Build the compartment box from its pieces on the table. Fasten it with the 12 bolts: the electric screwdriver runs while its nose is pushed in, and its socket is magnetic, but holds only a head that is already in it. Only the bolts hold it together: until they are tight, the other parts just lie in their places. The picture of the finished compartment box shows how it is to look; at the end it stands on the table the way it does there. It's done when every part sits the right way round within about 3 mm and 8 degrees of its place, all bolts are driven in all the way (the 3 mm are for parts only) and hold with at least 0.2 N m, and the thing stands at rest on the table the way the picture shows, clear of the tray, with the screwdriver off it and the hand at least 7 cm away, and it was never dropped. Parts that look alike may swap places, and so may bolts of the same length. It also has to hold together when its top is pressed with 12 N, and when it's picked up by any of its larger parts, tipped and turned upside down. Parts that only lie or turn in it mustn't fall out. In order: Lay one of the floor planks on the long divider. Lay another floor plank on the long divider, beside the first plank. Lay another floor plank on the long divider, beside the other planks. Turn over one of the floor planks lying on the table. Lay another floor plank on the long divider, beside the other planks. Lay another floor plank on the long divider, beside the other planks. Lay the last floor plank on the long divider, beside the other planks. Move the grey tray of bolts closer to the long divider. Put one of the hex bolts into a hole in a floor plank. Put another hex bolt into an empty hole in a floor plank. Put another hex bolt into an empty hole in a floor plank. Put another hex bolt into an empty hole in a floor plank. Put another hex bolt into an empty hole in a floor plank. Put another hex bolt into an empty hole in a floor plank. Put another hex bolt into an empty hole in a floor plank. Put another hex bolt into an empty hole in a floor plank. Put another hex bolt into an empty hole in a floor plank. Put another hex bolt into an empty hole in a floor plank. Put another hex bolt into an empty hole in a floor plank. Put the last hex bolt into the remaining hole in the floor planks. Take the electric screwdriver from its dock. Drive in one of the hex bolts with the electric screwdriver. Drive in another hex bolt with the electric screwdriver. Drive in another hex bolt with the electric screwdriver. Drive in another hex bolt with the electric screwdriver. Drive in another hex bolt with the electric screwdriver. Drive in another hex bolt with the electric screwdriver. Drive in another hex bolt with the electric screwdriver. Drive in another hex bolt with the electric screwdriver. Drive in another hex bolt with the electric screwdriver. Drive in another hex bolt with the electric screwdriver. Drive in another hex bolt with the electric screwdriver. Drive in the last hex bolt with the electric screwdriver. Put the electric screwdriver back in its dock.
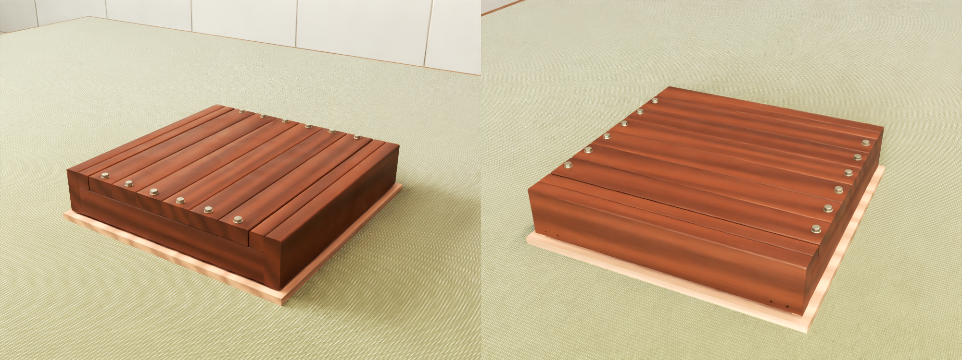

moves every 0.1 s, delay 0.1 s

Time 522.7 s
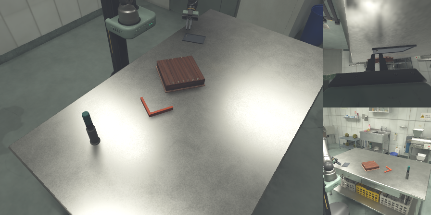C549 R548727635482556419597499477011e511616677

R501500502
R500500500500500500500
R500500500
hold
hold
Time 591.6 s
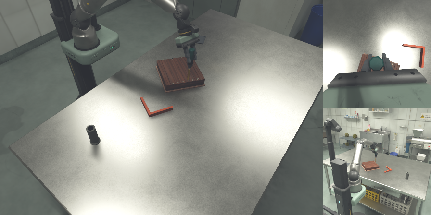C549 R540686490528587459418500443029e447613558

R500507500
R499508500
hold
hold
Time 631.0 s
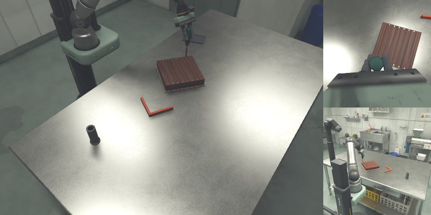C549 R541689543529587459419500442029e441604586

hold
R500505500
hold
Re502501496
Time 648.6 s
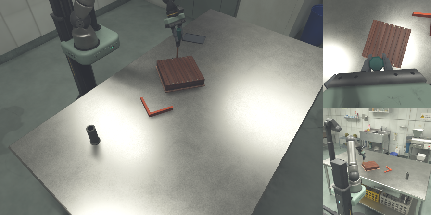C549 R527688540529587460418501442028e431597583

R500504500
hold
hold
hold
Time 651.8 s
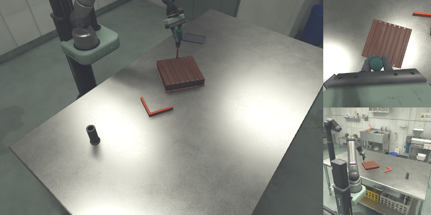C549 R527689540529587460419501442028e431597582

hold
hold
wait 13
R503503502498500503500
R509502505495500508500
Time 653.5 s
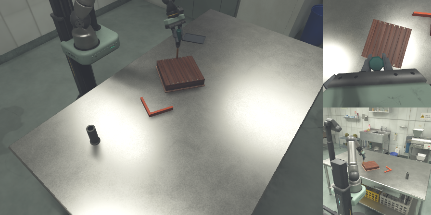C549 R527689540529587459418500442028e431597582

R513503509491500513500
R515504511489500514500
R515506511489500514500
R514507509490500514500
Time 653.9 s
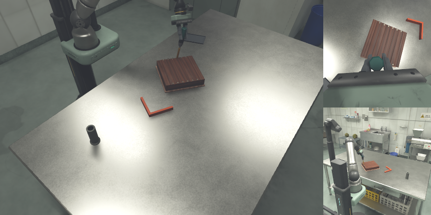C549 R534690545510584446421474445028e445607589

R510503507493500510500
R505494503
R496488498501499498500
R485485493505499492500
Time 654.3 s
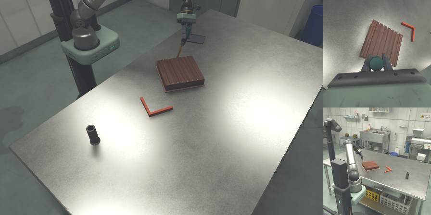C549 R537689547504581441424464446028e450613591

R476489488509500488500
R470490485511500485500
R471492487511500485500
R475494489510500488500
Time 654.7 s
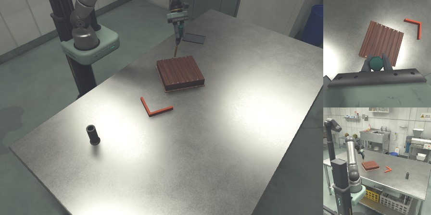C549 R526685541520586453419487442028e435600586

R484497493507500492500
R493499497
hold
hold
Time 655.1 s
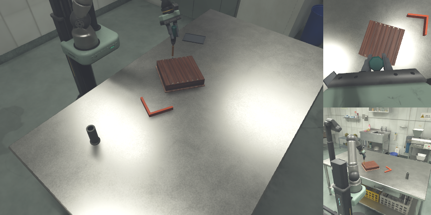C549 R520684539529587460419500442028e424593581

hold
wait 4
R500502499
R500505498
R500507498
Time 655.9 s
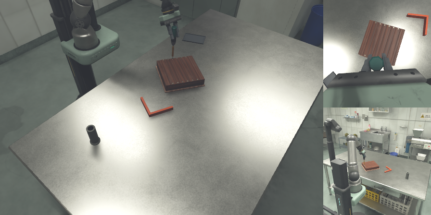C549 R520684539529587460419500442028e424593581

R500508499
R500507500
R499506500
R499506500
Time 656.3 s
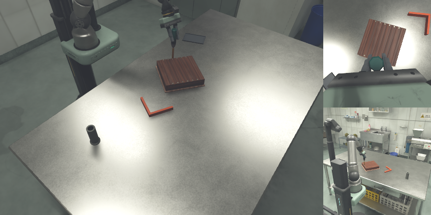C549 R520687538529587460419500442028e426594581

hold
hold
R500503500
hold
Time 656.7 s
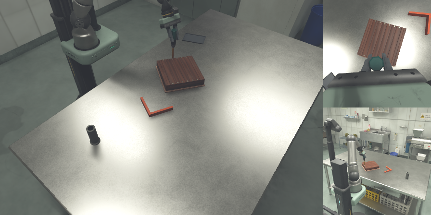C549 R520688538529587460419501442028e426594581

hold
R500504500
hold
R500504500
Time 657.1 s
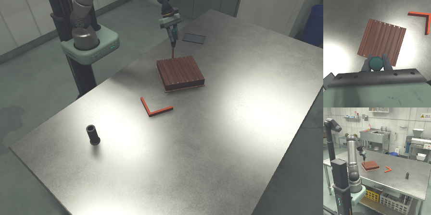C549 R520688538529587460419500442028e426594582

R500505500
hold
hold
hold
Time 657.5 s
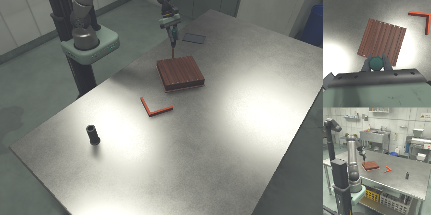C549 R520688538529587460419500442028e426594582

hold
hold
R499505500
hold
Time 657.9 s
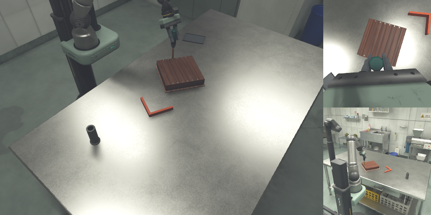C549 R520688538529587460419500442028e426594582

R500504500
hold
R500505500
hold
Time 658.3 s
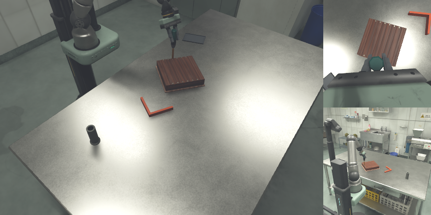C549 R520688539529587460419500442028e426594582

hold
hold
R500505500
hold
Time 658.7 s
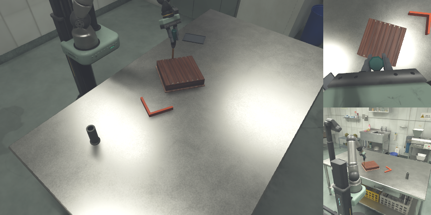C549 R520689539529587460419500442028e426594582

hold
hold
hold
hold
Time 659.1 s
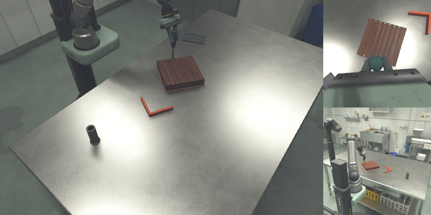C549 R520689539529587460419500442028e426594582

hold
hold
hold
R499505500
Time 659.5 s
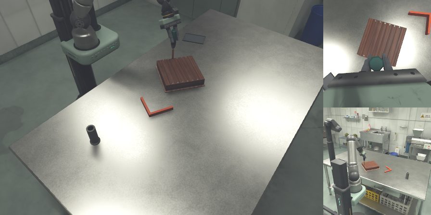C549 R520689539529587460419500442028e426594582

hold
hold
hold
hold
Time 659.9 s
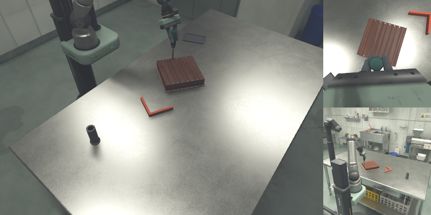C549 R520689539529587460419501442028e426594582

R500505500
hold
hold
hold
